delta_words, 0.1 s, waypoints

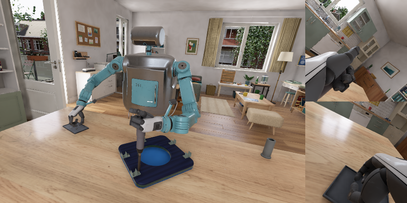R -450 479 868, 20 96 -18, -56 -3 -83, 0, tips 18 36 106, 18 59 108, 6 43 74. L -83 230 511, -95 -8 31, 31 4 95, 0, tips 65 -95 80, 22 -33 65, 5 -30 61. Base. Camera 497, 2 30 95, 100 -7 0

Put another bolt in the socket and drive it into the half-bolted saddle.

R right 0 open 1t500500500i500500500m500500499 L down 1 away 2 tipnear 1 cw 1t498499500i500497497m501495497 B500499500
